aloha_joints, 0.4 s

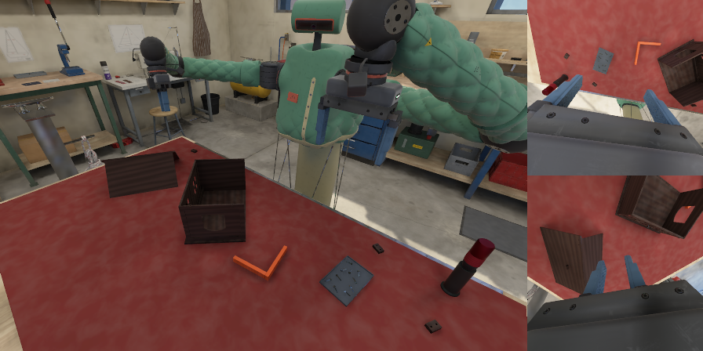R joints 92 64 -74 118 -80 90 -112, 682 -295 1120, 14 23 -96, 20 94 26, 34. L joints 99 64 -71 99 99 -115 38, 722 463 1224, 0 0 -100, 0 -100 0, 110. Torso joints 614. Base. Camera 1141 603 1434, -63 -53 -56, -65 76 1
[1.725, 1.112, -1.241, 1.733, 1.723, -2.014, 0.667, 1.00, 1.612, 1.121, -1.286, 2.051, -1.388, 1.572, -1.961, 0.31, 0.614, 0.000, 0.000, 0.000]

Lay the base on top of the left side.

[1.725, 1.111, -1.241, 1.733, 1.723, -2.014, 0.667, 1.00, 1.494, 1.257, -1.273, 2.008, -1.403, 1.412, -2.067, 0.31, 0.614, 0.000, 0.000, 0.000]
